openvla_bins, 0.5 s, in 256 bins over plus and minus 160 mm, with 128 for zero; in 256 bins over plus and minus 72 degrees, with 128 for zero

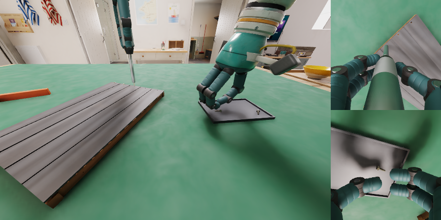R 123 -12 273, -16 80 57, -89 13 -44, 10, tips 0 -14 129, 12 13 130, -12 13 131. L -107 -192 313, -1 84 55, 35 52 -78, 18, tips 0 20 145, 12 -16 147, -12 -15 145. Base. Camera 157, 0 -84 -54

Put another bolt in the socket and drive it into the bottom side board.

128 128 128 128 128 128 20 128 128 128 128 128 128 128 128 128 128 130 129 128 128 128 8 128 128 128 128 128 128 128 128 128 128 128 128
